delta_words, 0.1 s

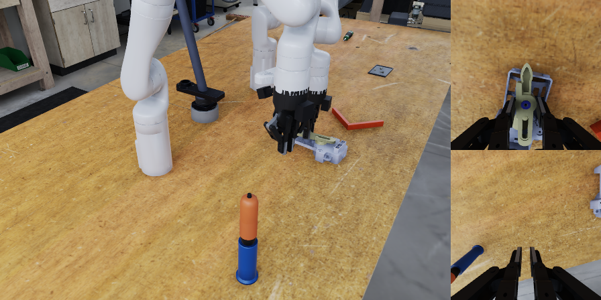R 135 491 759, 0 100 0, 79 0 61, 14. L 254 630 1050, 0 100 0, 46 0 89, 34. Camera 692, -1 56 83, 100 1 0

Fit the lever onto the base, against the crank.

R right 0 tipaway 0 L down 1 away 1 open 14
